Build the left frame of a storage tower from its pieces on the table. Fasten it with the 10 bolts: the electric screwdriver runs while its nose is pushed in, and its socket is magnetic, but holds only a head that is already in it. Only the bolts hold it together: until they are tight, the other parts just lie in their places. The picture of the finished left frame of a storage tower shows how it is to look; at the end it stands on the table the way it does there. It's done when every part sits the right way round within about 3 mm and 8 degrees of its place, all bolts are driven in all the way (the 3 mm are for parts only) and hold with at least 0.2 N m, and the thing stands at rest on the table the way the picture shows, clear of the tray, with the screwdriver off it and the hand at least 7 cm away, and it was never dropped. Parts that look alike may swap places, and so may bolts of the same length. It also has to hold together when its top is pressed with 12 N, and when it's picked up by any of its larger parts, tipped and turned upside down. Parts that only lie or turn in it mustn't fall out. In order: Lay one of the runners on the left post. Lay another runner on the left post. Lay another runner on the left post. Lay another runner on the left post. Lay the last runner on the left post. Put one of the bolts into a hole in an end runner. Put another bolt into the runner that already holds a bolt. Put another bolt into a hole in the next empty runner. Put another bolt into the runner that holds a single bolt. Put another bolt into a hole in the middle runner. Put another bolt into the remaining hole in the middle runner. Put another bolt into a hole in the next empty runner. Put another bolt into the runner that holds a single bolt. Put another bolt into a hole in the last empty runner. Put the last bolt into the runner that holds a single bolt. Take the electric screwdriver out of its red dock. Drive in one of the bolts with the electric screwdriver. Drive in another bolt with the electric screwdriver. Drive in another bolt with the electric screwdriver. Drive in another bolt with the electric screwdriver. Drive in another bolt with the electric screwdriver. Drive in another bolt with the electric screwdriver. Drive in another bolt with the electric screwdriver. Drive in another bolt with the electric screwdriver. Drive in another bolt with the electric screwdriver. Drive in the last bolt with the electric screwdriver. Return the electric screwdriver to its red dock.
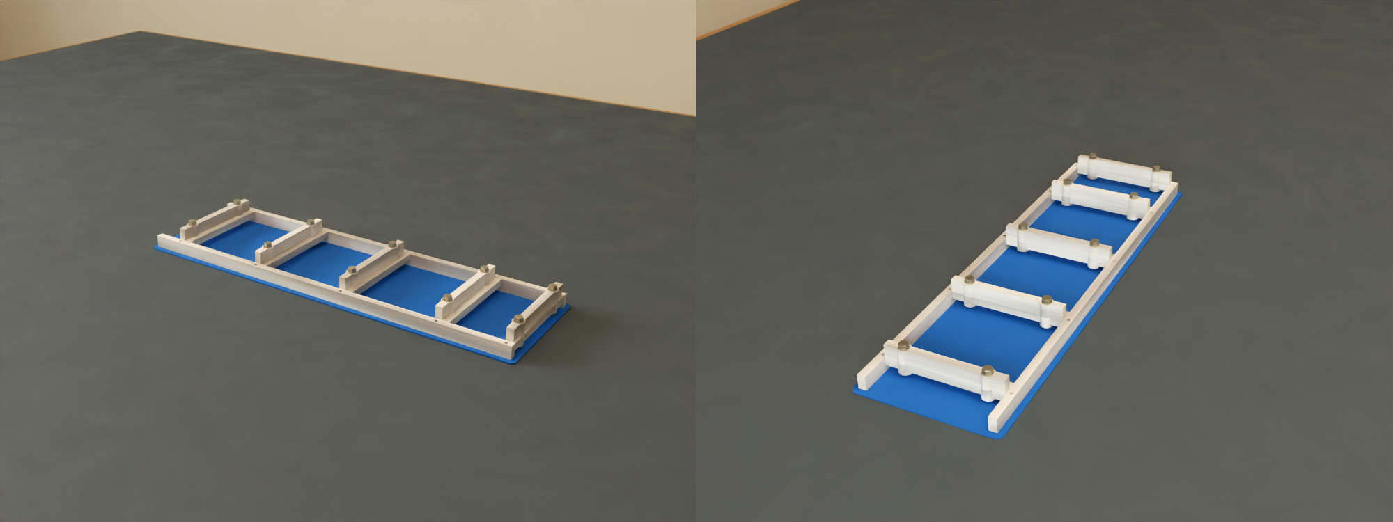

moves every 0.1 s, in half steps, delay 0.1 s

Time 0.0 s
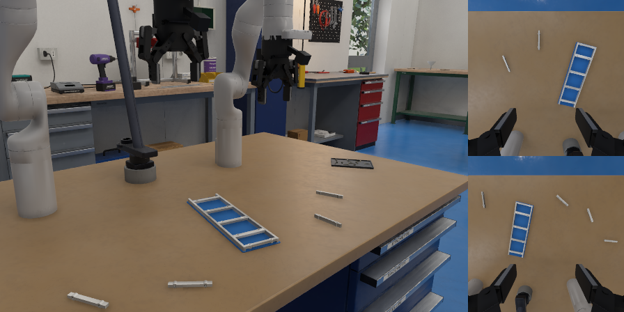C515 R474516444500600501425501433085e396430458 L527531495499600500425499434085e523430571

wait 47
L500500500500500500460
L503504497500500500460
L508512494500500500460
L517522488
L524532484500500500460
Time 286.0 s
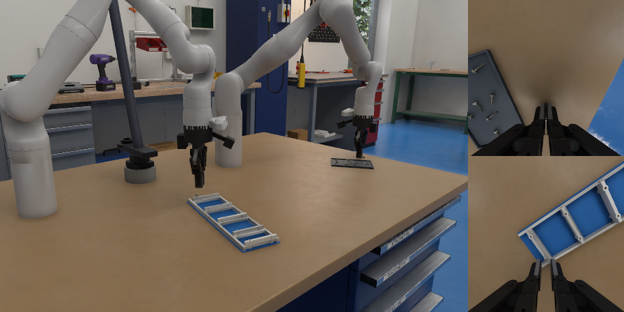C515 R481586498501600502492502400014e430452529 L627596619501600500552499585002e581467577

R518492495503466494500 L487470476497510503500
R518492498504458493500 L478470465496516504500
R522490494504452490500e502470431 L467472450495522506500
R524490495502446489500e500464407 L459474439493526507500
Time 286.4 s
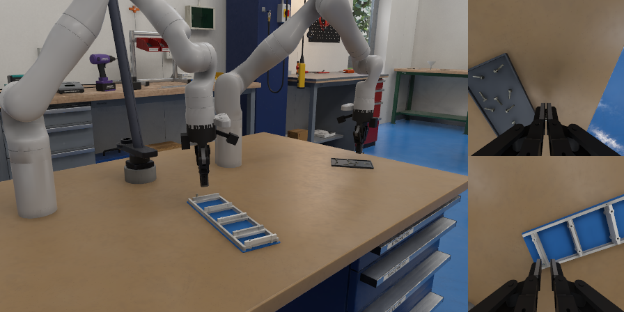C515 R484584498504600505517504402014e430449523 L624591614499600498558502581002e577463575

R528488493504444487500e500466401 L450480425490532507500
R527488498504444487500e500474404 L442486418489536509500
R527486495502446486500e499480405 L442486413487538507500
R525486494501446484500e494484407 L441486411487538507500
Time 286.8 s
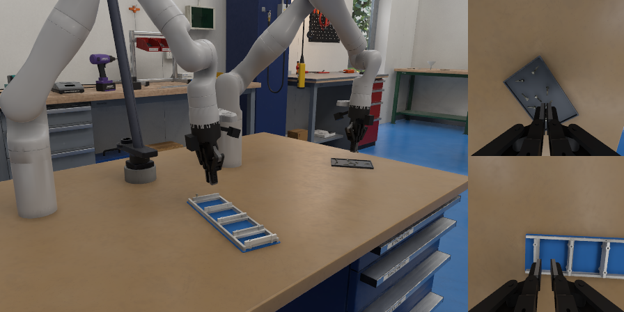C515 R489582497509599510555503417014e431442503 L613586599494600493575510565002e569455572

R524488492498448484500e497490410 L441486411485538508500
R525488496498448484500 L444488411485538508500
R527486495499448483500 L446488414485536505500
R524488495499448483500 L444490414485536505500e470482488
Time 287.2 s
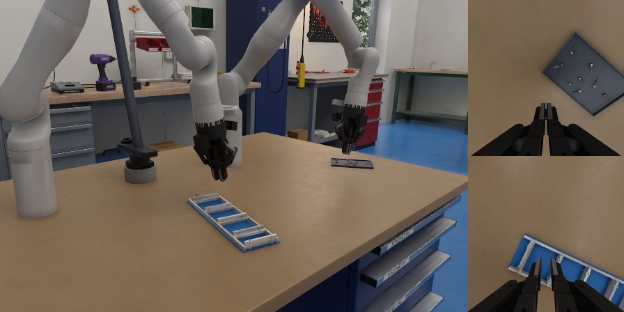C515 R494579496516598514583495445014e430440485 L601583580486598486590519540002e561450569

R524490495497450483500 L444488417483536503500
R525492496497450483500 L442490415483536503500
R525492494495450482500 L442488415482534502500
R527492492494448480500 L441490411480536503500
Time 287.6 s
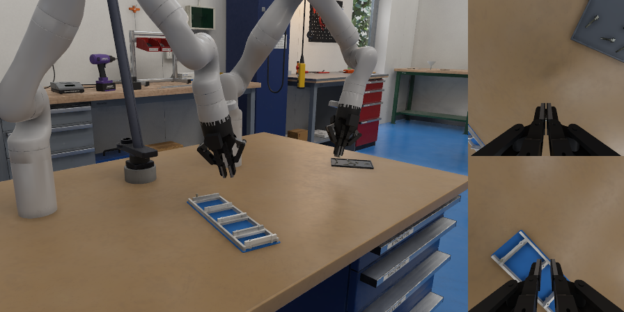C515 R499577496521596519596482480014e430440475 L589581562479596480596524512002e555446568

R525490496495448479500e498510441 L442488413479536502500e483492492
R527490492494448478500 L441490414479536502500
R527488495492450476500 L442488413479536499500
R527488495491450478500 L442486410476536499500
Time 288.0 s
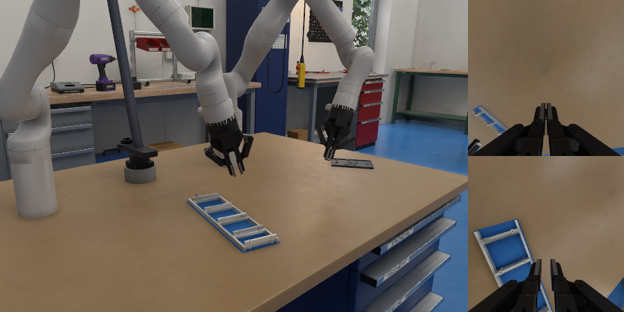C515 R505575494528593524593468519014e430442464 L576579543471592473595525483002e551443566

R527488495491450478500 L439482410476534499500
R525490494492450476500 L439482413476532499500
R525488496491450475500 L441482414476534496500e487496488
R527486492489452473500 L442484415476532496500
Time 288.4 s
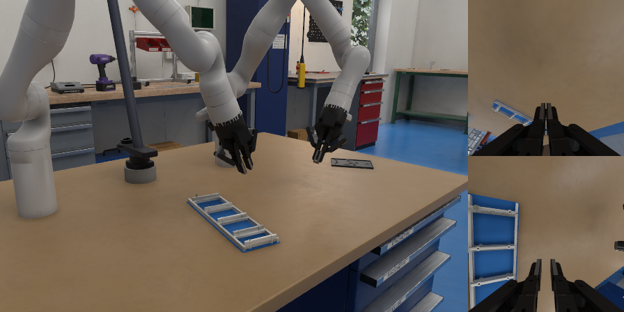C515 R510573493533590529572456554014e430445453 L562575524464587467587519455002e548442565

R527488495486452474500 L447486420476530496500
R527490492486452474500 L450488425477526498500
R525488496488452472500 L458490436480522498500
R525488494486454471500 L466494449483518498500
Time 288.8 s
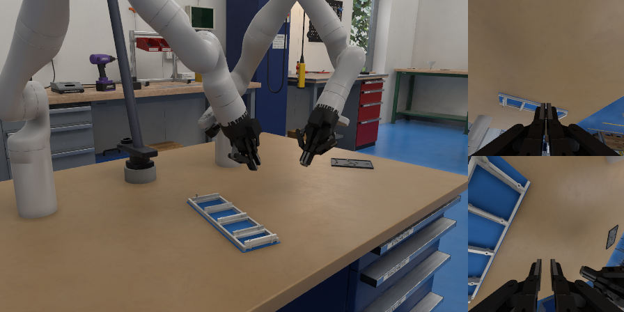C515 R515570492539586533538452579014e429449443 L550572507458582461575507434002e547442562

R527488495486454471500 L478496465489512498500
R527490495484454471500 L485498478493508499500
R527492492484456471500 L493498487494504500500
R525490496485456469500
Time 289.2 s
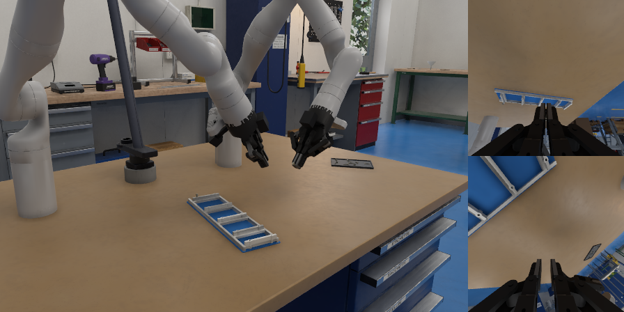C515 R521568490544581538499458591014e429455432 L545571498455579459567500426002e547443561

R525490494483458468500
R527490495481458468500
R527492498482460469500
R527494498484464471500
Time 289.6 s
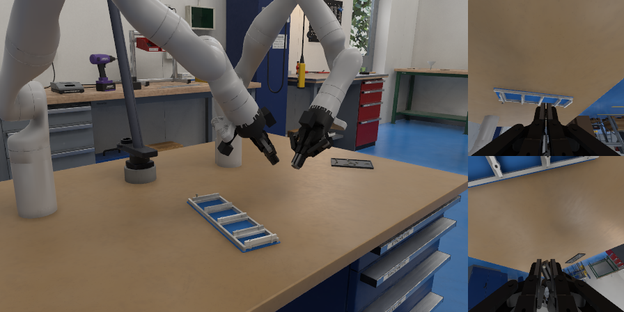C515 R526566488549576543461475589014e429463423 L544571498454578458567499426002e548444561

R526502502485470475500
R524506509488476481500
R522512509491482486500
R522512512494488489500
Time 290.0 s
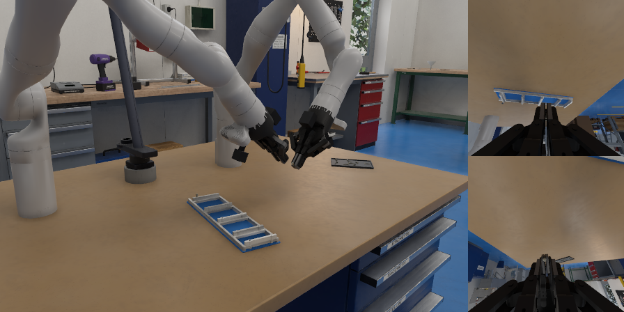C515 R532566488552572546438494579014e431471417 L544571498454578458567499426002e548444561

R517516514497494494500
R514516511500498497500
R509514505
R506510505
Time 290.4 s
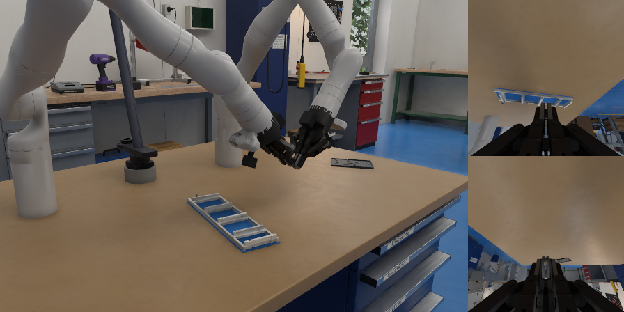C515 R536569491553570548434500575014e435475417 L544571498454578458567499426002e548444561

R504504504
hold
hold
hold
